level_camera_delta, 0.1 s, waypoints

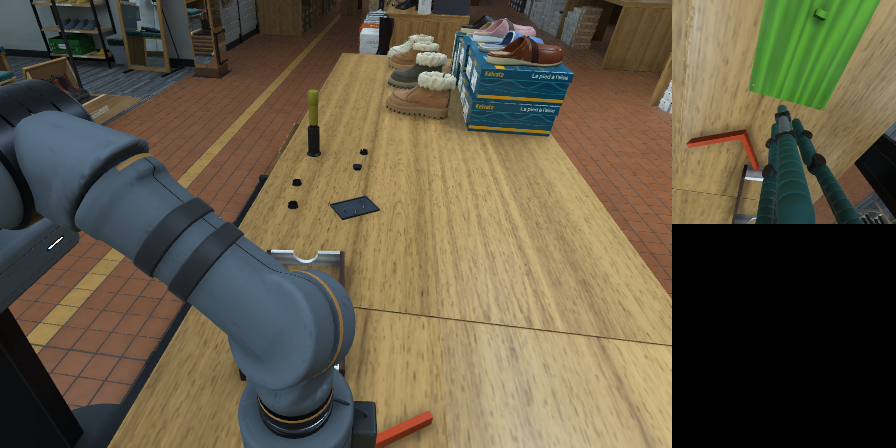R -28 529 207, 0 100 0, -52 0 -85, 24. Base. Camera 610, 1 57 82, 100 -2 0

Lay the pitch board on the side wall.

R500500500 B499395501
